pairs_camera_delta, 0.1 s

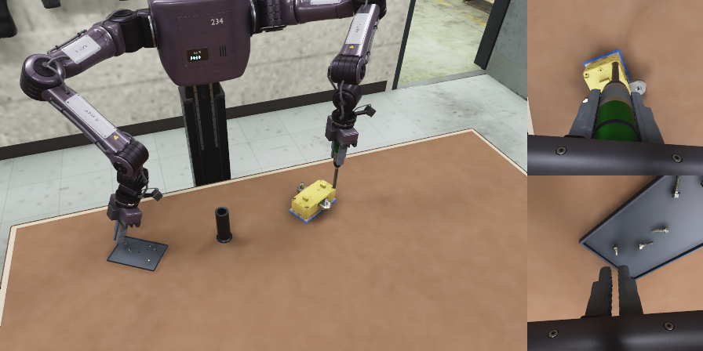R -420 181 1232, -32 86 39, 63 50 -60, 7. L 223 -55 1286, -2 77 64, 31 62 -72, 29. Base. Camera 1736, -1 -76 -65

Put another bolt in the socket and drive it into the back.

R: position x=+0 y=+0 z=+0 grip=+2 | L: position x=-1 y=+4 z=+4 rotation rx=-0.1 ry=-0.1 rz=+0.1 grip=-29 | base forward=+0 left=+0 turn_left=+0.0
